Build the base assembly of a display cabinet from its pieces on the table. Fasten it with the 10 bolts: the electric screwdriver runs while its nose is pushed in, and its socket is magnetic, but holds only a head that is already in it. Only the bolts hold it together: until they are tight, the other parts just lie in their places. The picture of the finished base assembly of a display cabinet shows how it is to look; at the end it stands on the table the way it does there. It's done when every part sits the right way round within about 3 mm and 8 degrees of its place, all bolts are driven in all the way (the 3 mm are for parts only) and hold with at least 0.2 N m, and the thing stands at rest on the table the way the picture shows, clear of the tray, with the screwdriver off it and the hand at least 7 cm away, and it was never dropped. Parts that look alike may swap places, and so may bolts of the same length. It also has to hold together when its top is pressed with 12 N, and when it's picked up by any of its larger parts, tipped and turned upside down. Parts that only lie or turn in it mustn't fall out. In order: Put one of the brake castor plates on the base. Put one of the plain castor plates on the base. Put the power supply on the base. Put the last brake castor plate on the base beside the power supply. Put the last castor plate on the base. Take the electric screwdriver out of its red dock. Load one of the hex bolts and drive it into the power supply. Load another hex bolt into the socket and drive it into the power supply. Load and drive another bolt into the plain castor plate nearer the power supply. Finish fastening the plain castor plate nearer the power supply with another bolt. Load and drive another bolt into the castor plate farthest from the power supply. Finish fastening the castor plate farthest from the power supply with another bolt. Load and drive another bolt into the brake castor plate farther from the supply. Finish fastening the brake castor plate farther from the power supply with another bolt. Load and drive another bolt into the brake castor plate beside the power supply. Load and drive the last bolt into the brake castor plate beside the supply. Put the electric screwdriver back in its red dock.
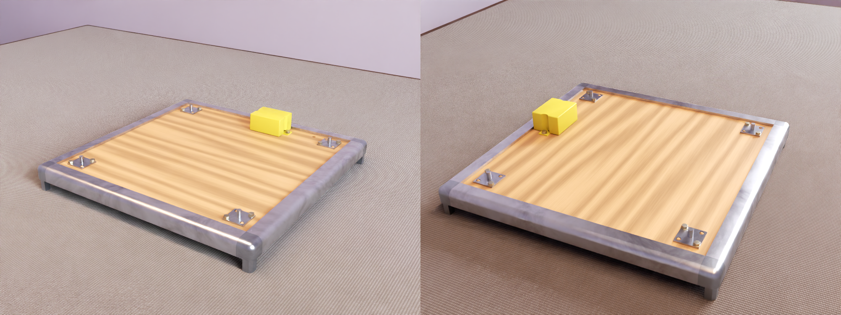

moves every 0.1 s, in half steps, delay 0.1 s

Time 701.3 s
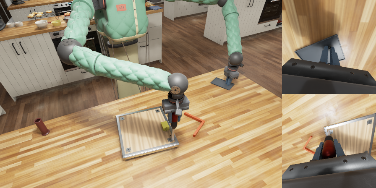C539 R530663388500600500402500479032e413586434 L652710516499600501519501402015e651581621

L497498500
hold
L496496501
L497490500
L499482501500502500497
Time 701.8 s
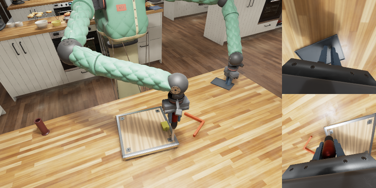C539 R530663388500600500402500479032e413586434 L652710516499600501519501402013e651581621

L501472501500510500500
L501470501500520500500
L506470500500540500500
L511472497500554500500
